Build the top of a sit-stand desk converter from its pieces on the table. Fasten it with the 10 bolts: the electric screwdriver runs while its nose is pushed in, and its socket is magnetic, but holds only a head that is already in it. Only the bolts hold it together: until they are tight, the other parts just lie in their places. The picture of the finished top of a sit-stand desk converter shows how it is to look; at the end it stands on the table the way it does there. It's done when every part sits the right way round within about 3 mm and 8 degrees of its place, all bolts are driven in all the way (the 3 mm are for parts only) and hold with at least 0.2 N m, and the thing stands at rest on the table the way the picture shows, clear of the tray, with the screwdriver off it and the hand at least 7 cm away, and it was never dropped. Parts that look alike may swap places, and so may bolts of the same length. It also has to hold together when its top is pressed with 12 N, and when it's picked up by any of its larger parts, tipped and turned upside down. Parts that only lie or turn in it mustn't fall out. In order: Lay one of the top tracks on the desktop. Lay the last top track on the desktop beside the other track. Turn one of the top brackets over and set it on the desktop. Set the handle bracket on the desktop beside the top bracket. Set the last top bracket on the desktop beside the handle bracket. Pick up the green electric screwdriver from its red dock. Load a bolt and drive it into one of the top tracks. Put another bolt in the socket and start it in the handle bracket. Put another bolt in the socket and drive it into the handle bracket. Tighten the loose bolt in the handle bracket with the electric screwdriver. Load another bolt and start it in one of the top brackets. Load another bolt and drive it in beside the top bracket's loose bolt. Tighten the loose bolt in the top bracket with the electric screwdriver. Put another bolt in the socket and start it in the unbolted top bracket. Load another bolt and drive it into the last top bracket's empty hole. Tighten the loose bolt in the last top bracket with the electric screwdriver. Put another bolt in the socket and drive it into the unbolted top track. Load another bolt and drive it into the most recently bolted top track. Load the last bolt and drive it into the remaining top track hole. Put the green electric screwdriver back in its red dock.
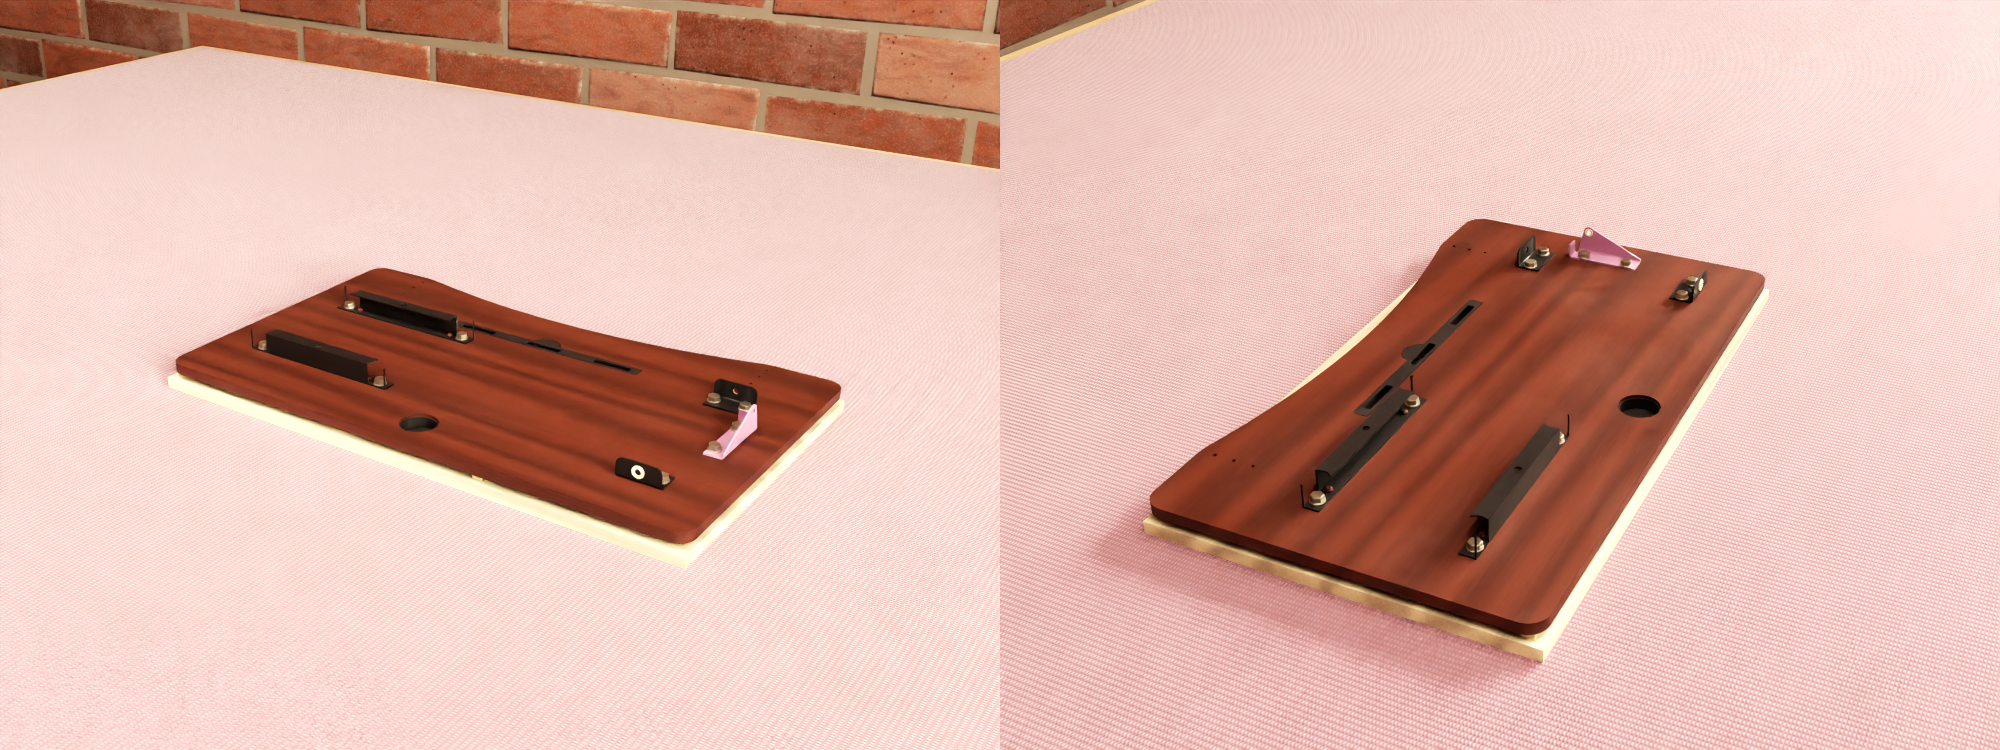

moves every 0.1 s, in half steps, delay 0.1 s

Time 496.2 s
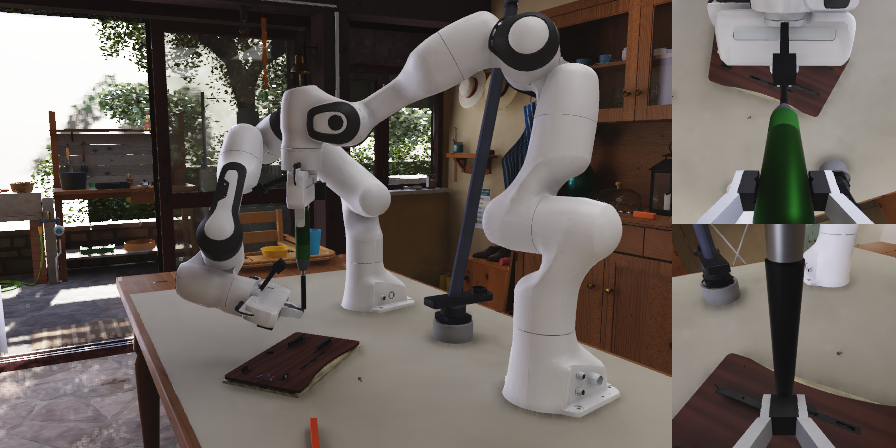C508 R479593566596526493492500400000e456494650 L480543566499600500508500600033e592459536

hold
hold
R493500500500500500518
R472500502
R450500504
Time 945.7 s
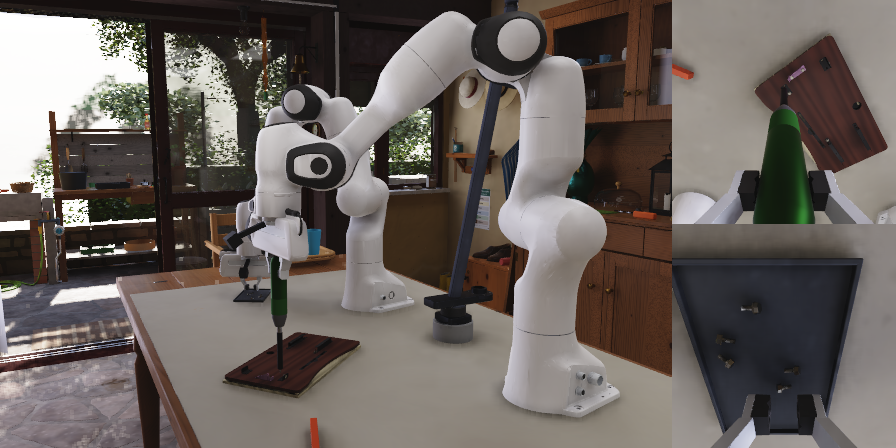C508 R428617712499600500400499509018e478469695 L470564531497600499451500587033e577459519

hold
hold
hold
hold
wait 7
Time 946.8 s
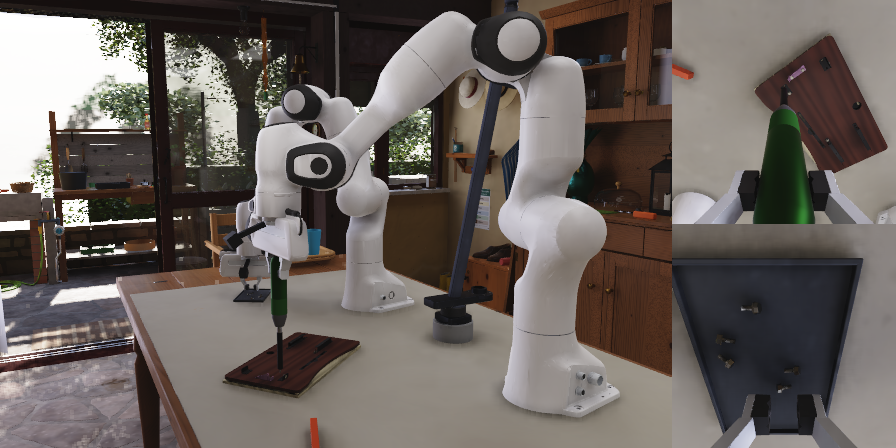C508 R428617712499600500400499509018e478469695 L470564531497600499451500587033e577459519

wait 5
L500500500
L500502500503500501500
L502506499
L501506497
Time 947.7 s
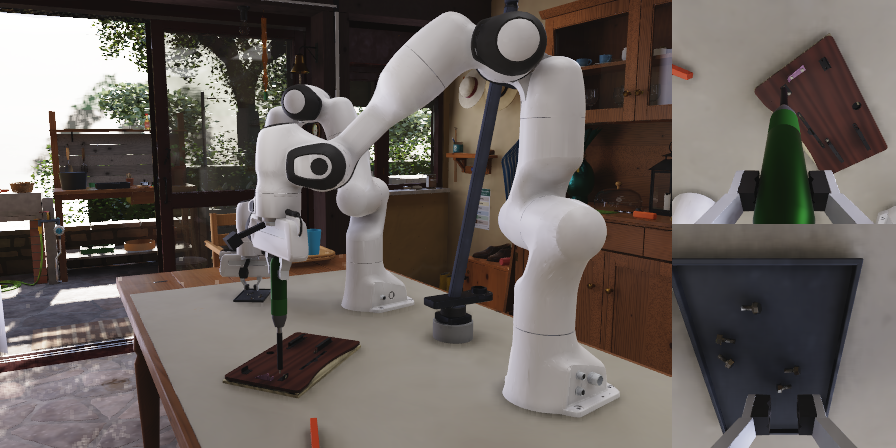C508 R428617712499600500400499509018e478469695 L470564531497600500451499587033e576459519

L501508497
L499506498
L500504500
hold
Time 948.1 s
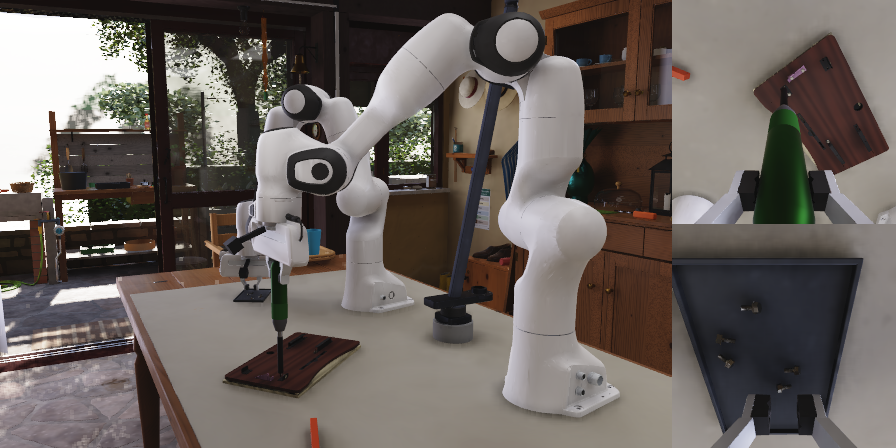C508 R428617712499600500400499509018e478469695 L470566530497600500451499587033e575459519

L500500500
hold
hold
hold
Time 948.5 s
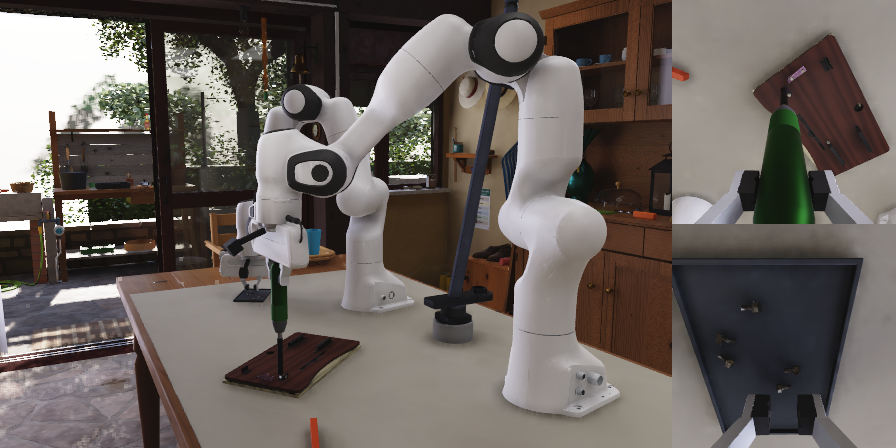C508 R428617712499600500400499509018e478469695 L470567530497600500451499587033e575459519

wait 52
L500500500
L500502500
L500504500
L500506500
L500506500
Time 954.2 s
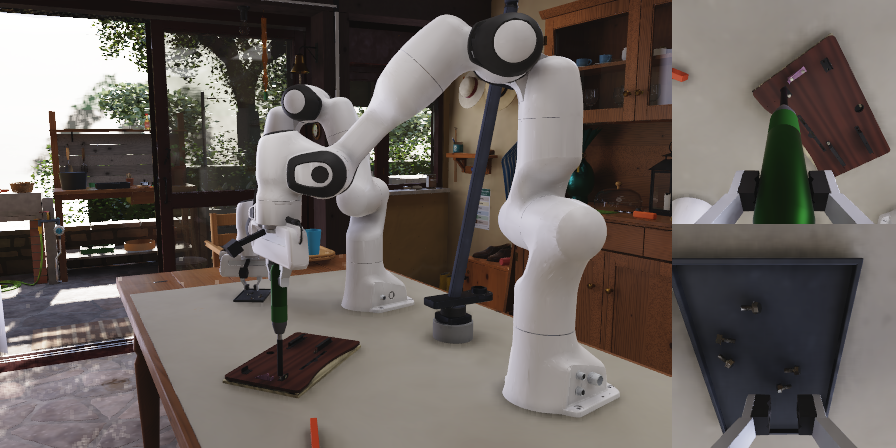C508 R428617712499600500400499509018e478469695 L470568530497600500451499587033e575459519

L500504500
L500502500
hold
hold
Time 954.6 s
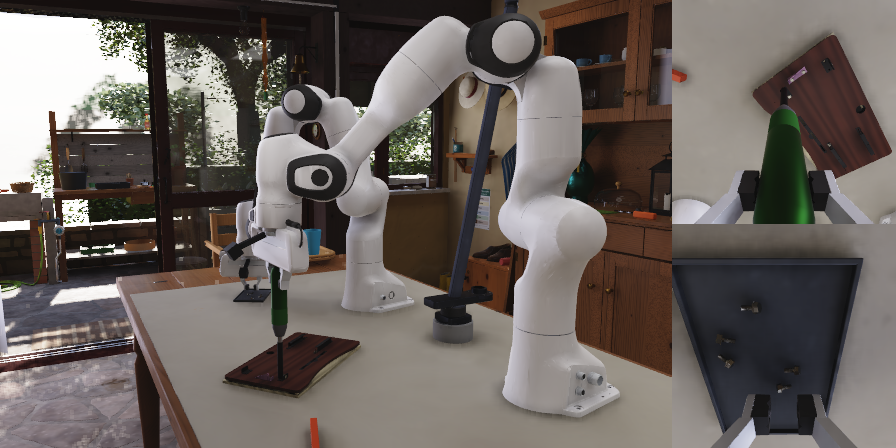C508 R428617712499600500400499509018e478469695 L470569530497600500451499587033e574459518

hold
hold
hold
hold
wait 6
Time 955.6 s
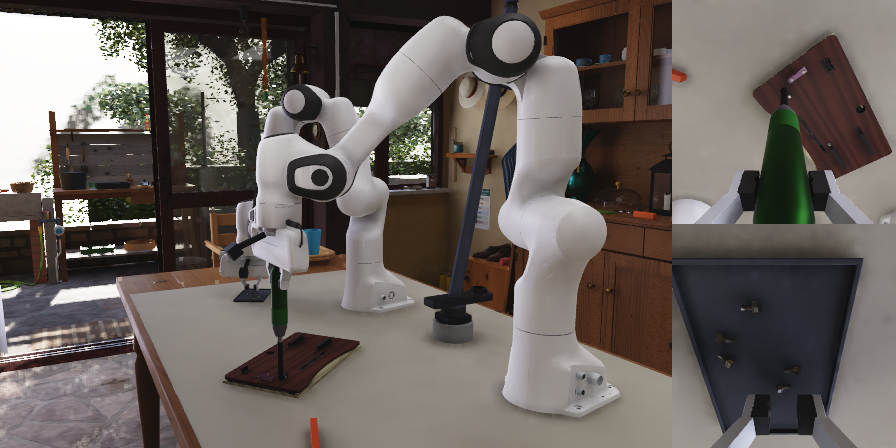C508 R428617712499600500400499509018e478469695 L470569530497600500451499587033e574459518

hold
hold
L498496501
hold
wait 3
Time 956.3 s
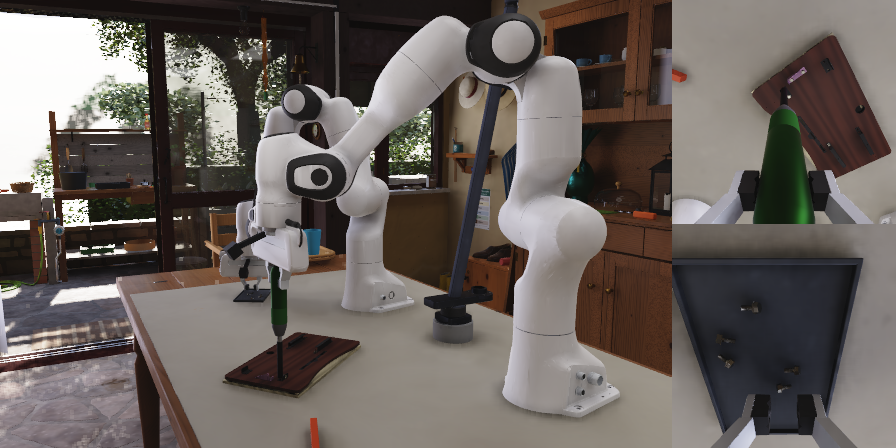C508 R428617712499600500400499509018e478469695 L470568530497600500451499587033e574459518

hold
hold
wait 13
L500502500
L500508500
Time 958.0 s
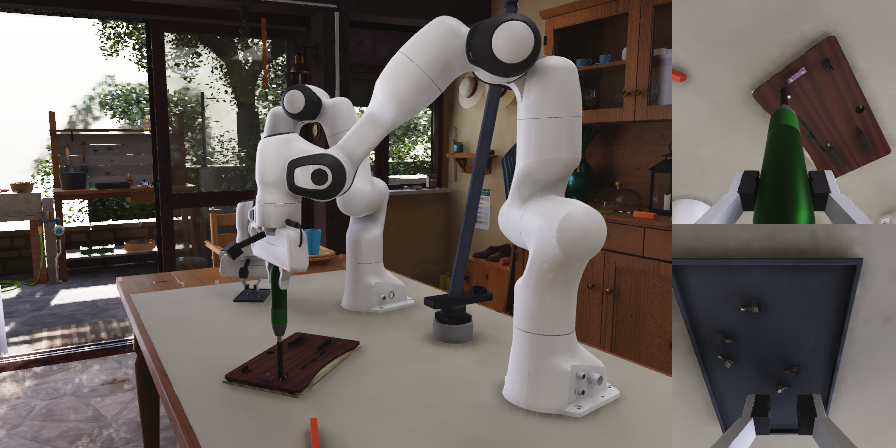C508 R428617712499600500400499509018e478469695 L470569530497600500451499587033e574459518

L500510500
L500510500
hold
L501508502501500502500
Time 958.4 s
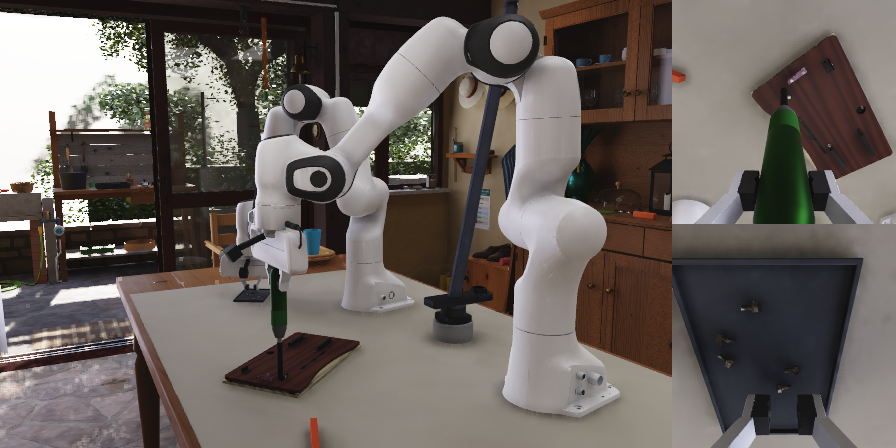C508 R428617712499600500400499509018e478469695 L470569530498600500451499587033e573460518

hold
L501508502
L500508500
L500510500
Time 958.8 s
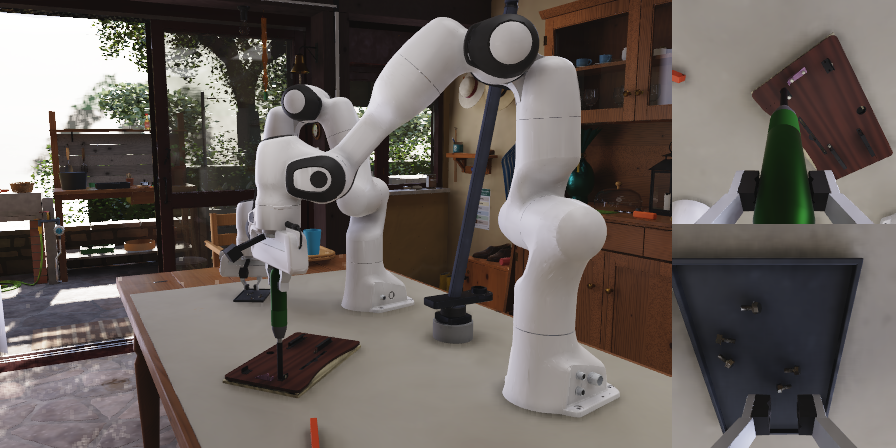C508 R428617712499600500400499509018e478469695 L470570530498600500451499587033e573460518

hold
hold
hold
L501510502
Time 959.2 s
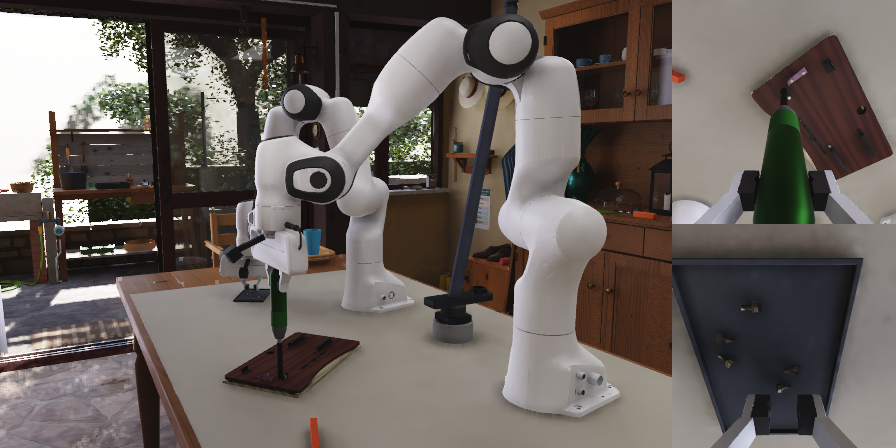C508 R428617712499600500400499509018e478469695 L470570530498600500451499587033e573460518

hold
hold
hold
L500510500
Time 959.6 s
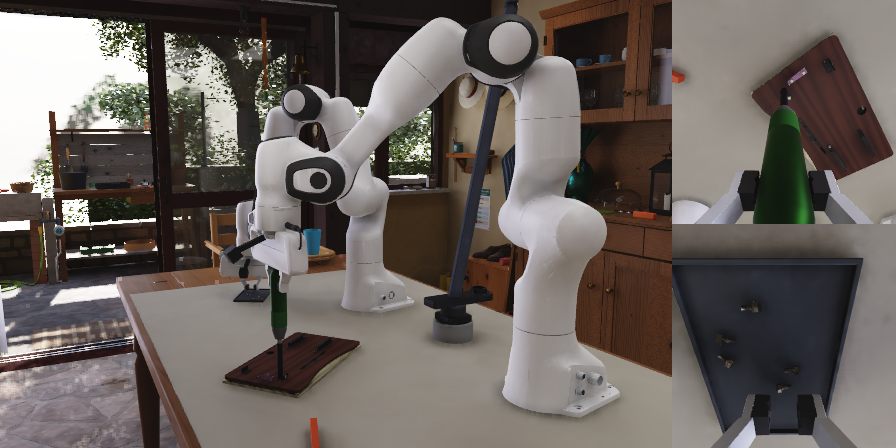C508 R428617712499600500400499509018e478469695 L470570530498600500451499587033e573460518

hold
hold
hold
L503510501
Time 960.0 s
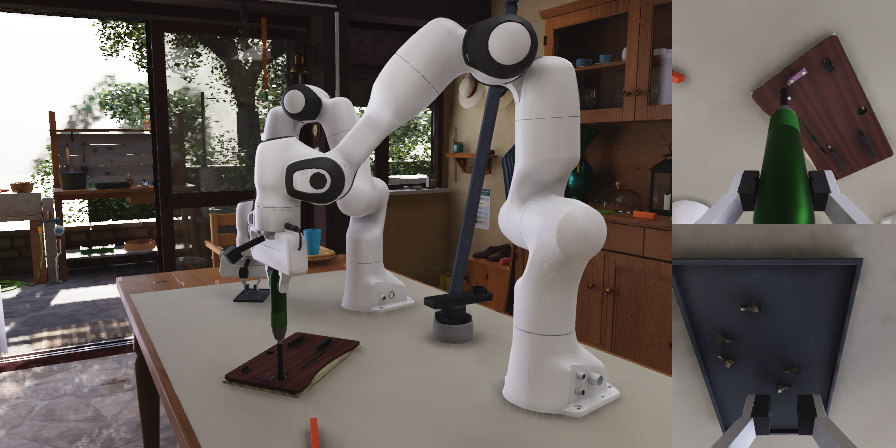C508 R428617712499600500400499509018e478469695 L470570530498600500451499587033e573460518

hold
hold
hold
hold
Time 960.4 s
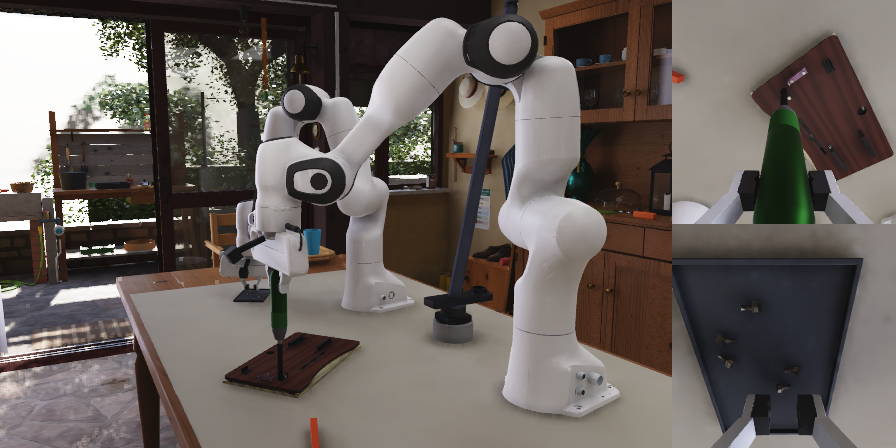C508 R428617712499600500400499509018e478469695 L470570530497600500451499587033e573460518

L501510502
hold
hold
hold
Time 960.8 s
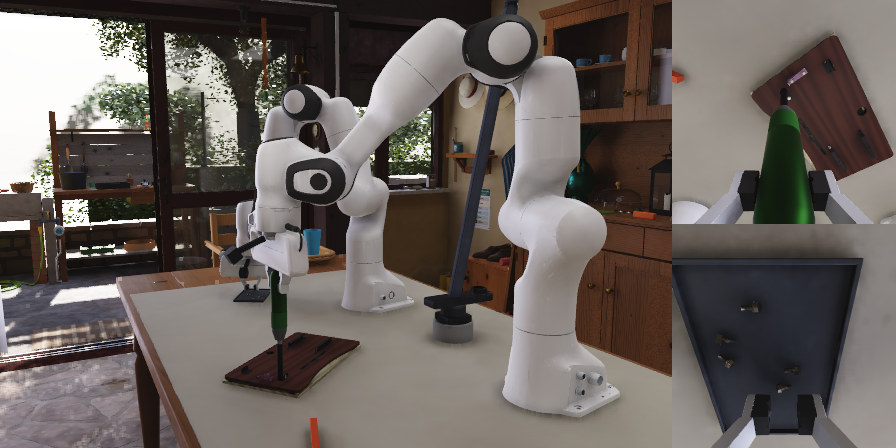C508 R428617712499600500400499509018e478469695 L470571530498600500450499587033e573460518

L500510500
hold
L501504502
L503498501
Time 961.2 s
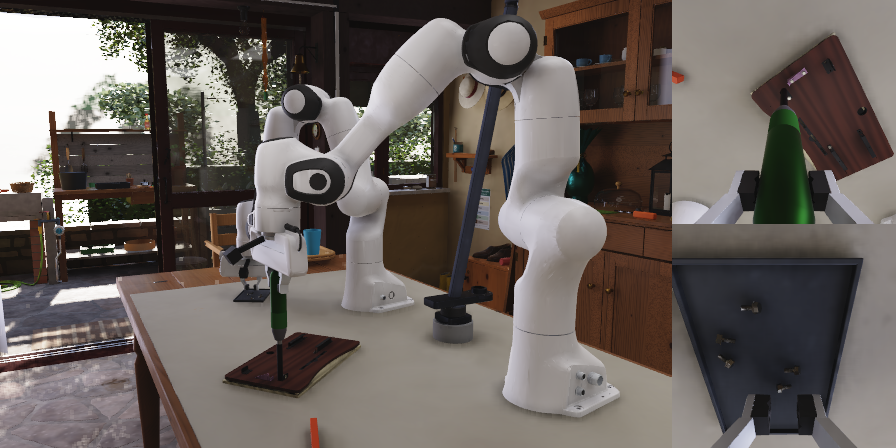C508 R428617712499600500400499509018e478469695 L470570530498600500451499587033e573460518

L501496502
L500498500
L500498500
hold
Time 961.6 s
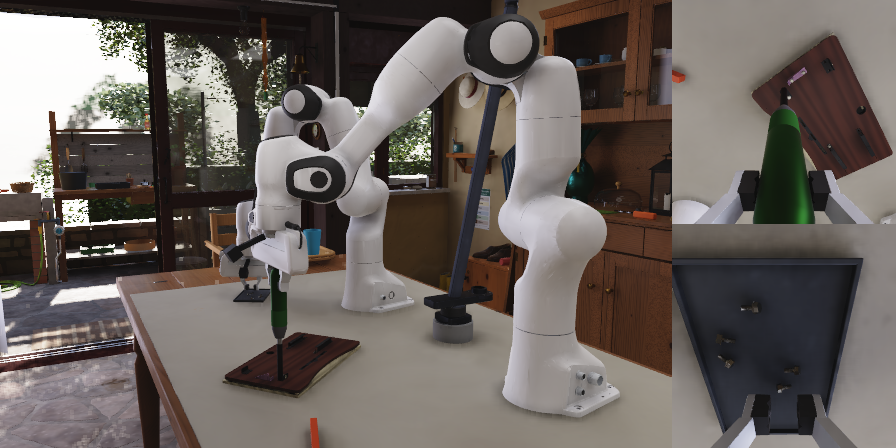C508 R428617712499600500400499509018e478469695 L470570530497600500451499587033e573460518

hold
hold
hold
hold
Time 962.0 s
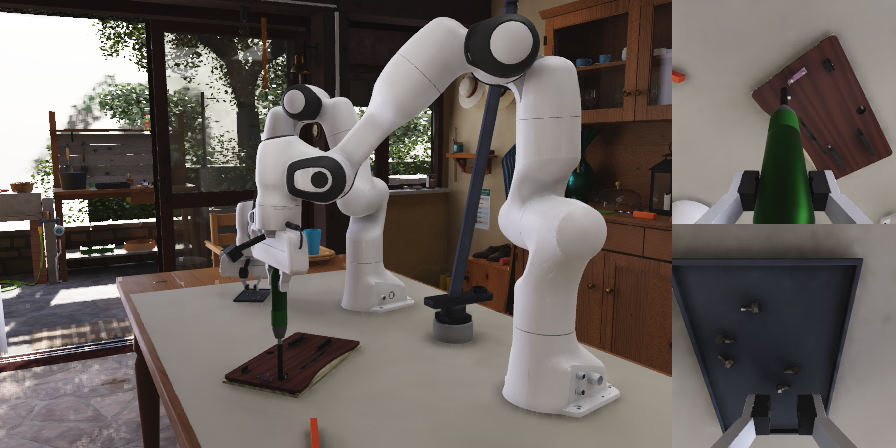C508 R428617712499600500400499509018e478469695 L470570530497600500451499587033e573460518

hold
hold
hold
hold
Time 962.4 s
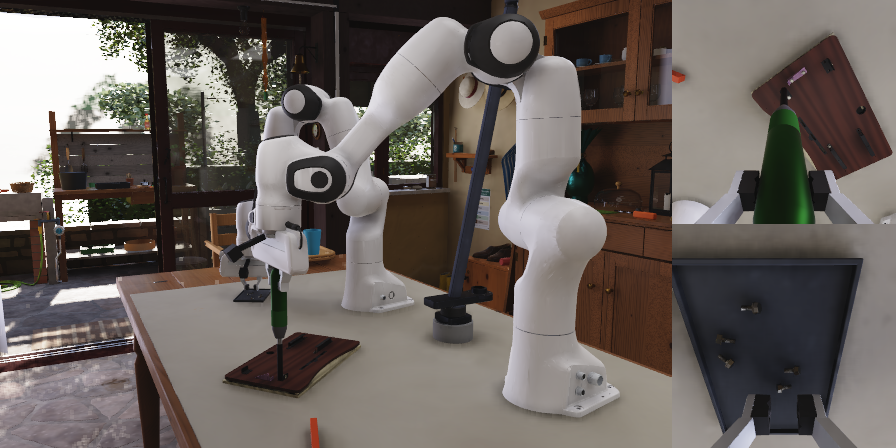C508 R428617712499600500400499509018e478469695 L470570530497600500451499587033e573460518

hold
hold
hold
hold
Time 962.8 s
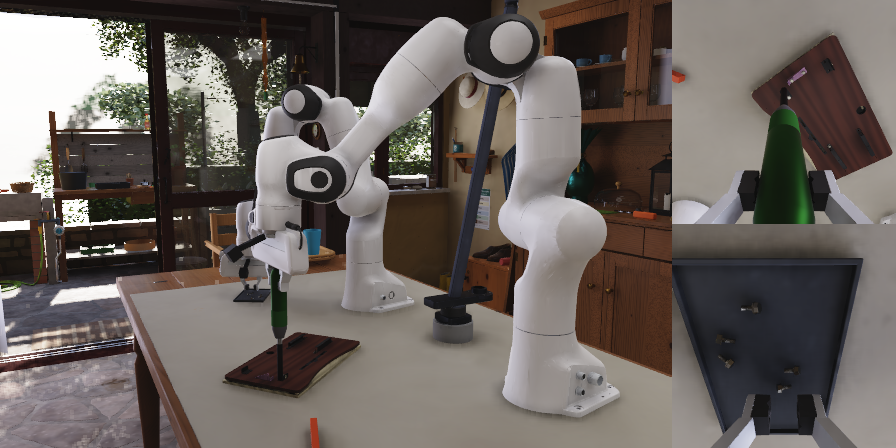C508 R428617712499600500400499509018e478469695 L470570530497600500451499587033e573460518

hold
hold
hold
hold
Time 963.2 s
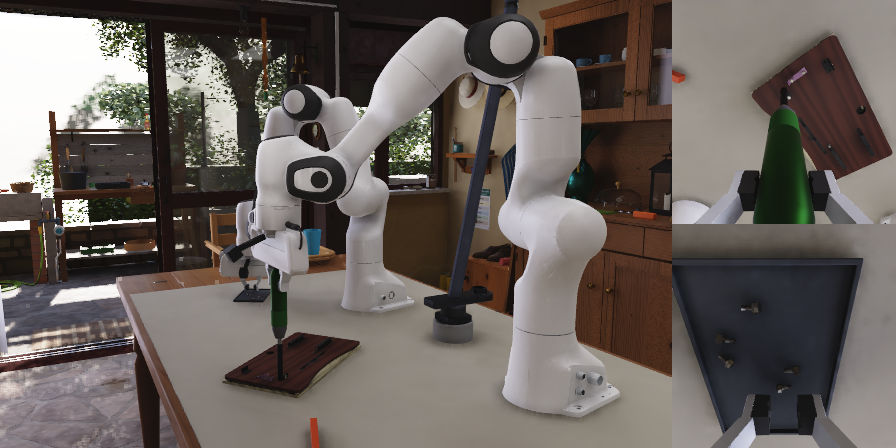C508 R428617712499600500400499509018e478469695 L470570530497600500451499587033e573460518

hold
hold
hold
hold
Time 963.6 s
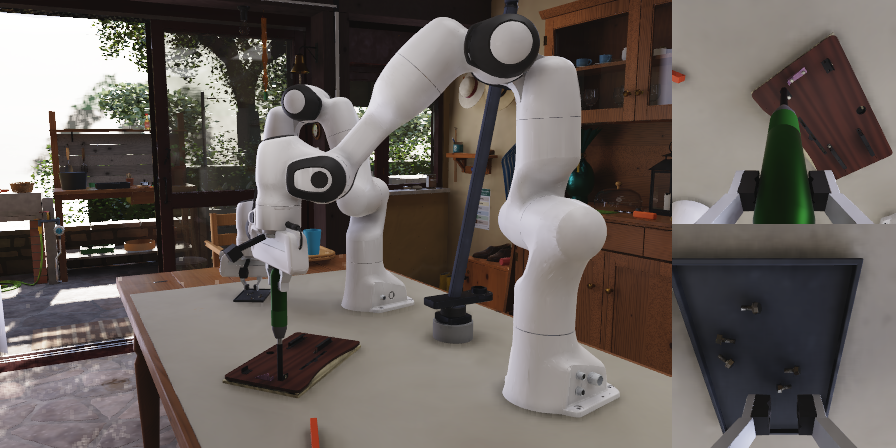C508 R428617712499600500400499509018e478469695 L470570530497600500451499587033e573460518

hold
hold
hold
hold
